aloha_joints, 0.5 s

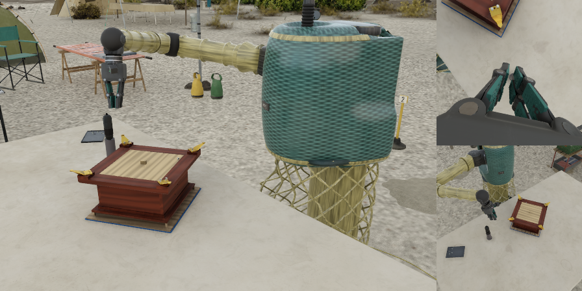R joints 96 51 96 107 -81 -87 -12, 730 -180 253, 8 19 -98, 93 -36 0, 12. Torso joints 570. Base. Camera 788 1321 661, -27 -89 -37, -96 30 -1
[1.679, 0.884, 1.673, 1.871, -1.411, -1.525, -0.201, 0.11, 0.570, 0.000, 0.000, 0.000]

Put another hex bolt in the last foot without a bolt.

[1.594, 1.044, 1.732, 1.754, -1.281, -1.523, -0.824, 0.11, 0.575, 0.000, 0.000, 0.000]
